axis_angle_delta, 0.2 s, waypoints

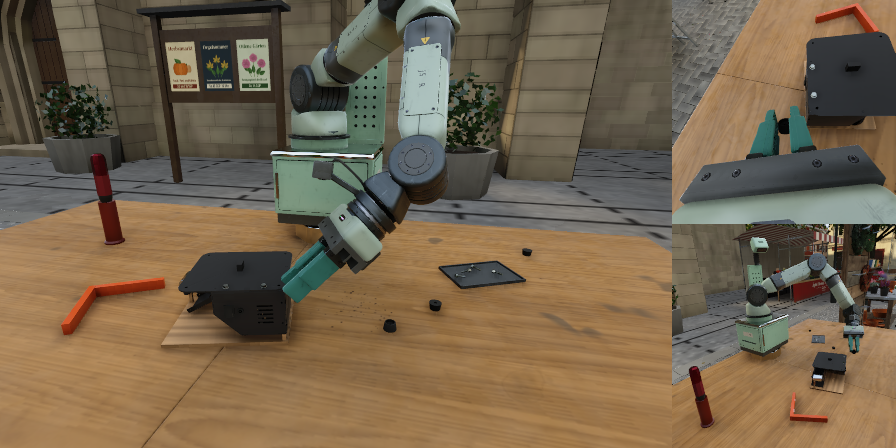R 525 79 120, 32 -68 -66, -91 -42 0, 19. Camera 934 229 353, -92 -21 -32, -22 97 0

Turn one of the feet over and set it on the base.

position: -1.9 -1.6 1.1; rotation: -0.91 -0.42 0.00 18.0; gripper: 0.0
